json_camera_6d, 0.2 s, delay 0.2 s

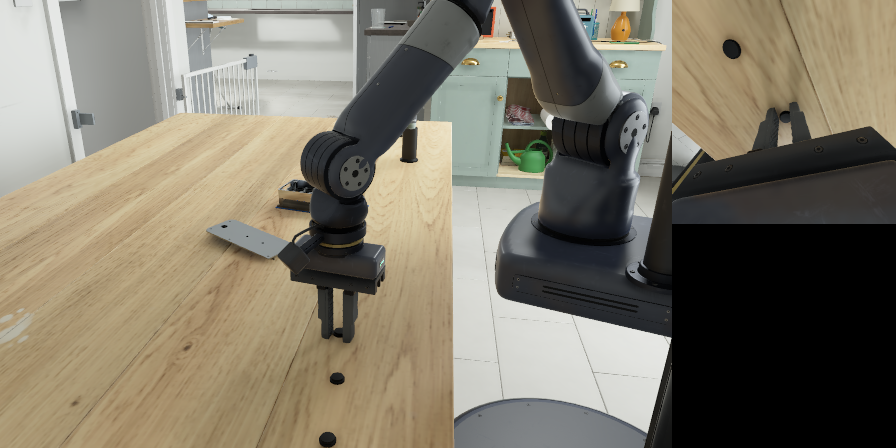R 3 138 761, 0 93 38, -94 -13 32, 18. Base. Camera 429, 0 -93 -38
{"arm": {"position": [0.003, 0.138, 0.761], "rotation": [-0.342, 0.357, -0.869, -0.940, -0.127, 0.317], "gripper": 0.018}, "base": [0.000, 0.000, 0.000]}

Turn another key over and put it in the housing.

{"arm": {"position": [0.003, 0.136, 0.762], "rotation": [-0.341, 0.354, -0.871, -0.940, -0.129, 0.316], "gripper": 0.015}, "base": [0.000, 0.000, 0.000]}
